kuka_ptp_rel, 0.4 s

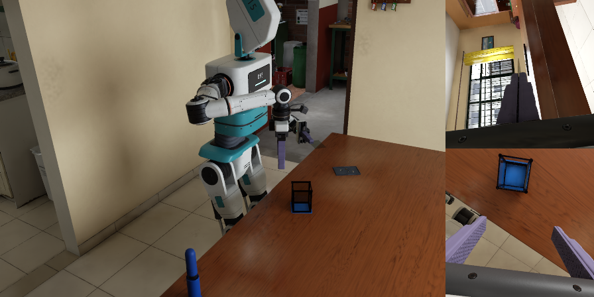R joints 97 67 -89 112 -84 96 17, 410 -320 999, 0 0 -100, 47 -88 0, 110. L joints -42 41 5 76 -16 73 129, 267 343 787, 71 -71 0, 0 0 -100, 0. Torso joints 381. Base. Camera 1041 -1621 1700, -52 75 -41, 83 55 -5

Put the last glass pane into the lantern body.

R: PTP_REL {A1 -0.07, A2 0.03, A3 -0.04, A4 0.01, A5 -0.06, A6 -0.09, A7 -0.03}
L: PTP_REL {A1 -0.41, A2 -0.13, A3 1.11, A4 3.81, A5 -0.17, A6 -3.75, A7 0.62}
L: GRIP(0.1)
